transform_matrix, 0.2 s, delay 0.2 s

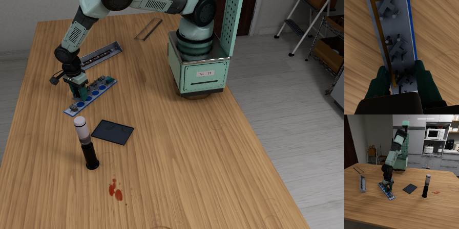R 522 17 50, -1 -1 -100, -72 69 0, 39. Camera 345 1025 859, -17 -70 -70, -98 22 2
matrix: -0.689 -0.725 -0.008 0.522 -0.725 0.689 -0.010 0.017 0.012 -0.001 -1.000 0.050; gripper: 0.039

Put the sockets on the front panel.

matrix: -0.690 -0.724 -0.007 0.521 -0.724 0.690 -0.008 0.017 0.011 -0.001 -1.000 0.036; gripper: 0.028
